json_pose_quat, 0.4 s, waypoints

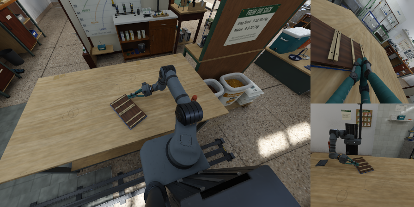R 619 206 59, 10 95 -29, 3 29 96, 4. Base. Camera 8 149 788, 54 -16 -83, -29 -96 0
{"arm": {"position": [0.619, 0.206, 0.059], "rotation": [0.031, 0.043, 0.802, 0.595], "gripper": 0.004}, "base": [0.000, 0.000, 0.000]}

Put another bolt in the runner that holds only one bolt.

{"arm": {"position": [0.620, 0.206, 0.055], "rotation": [0.034, 0.045, 0.803, 0.594], "gripper": 0.000}}
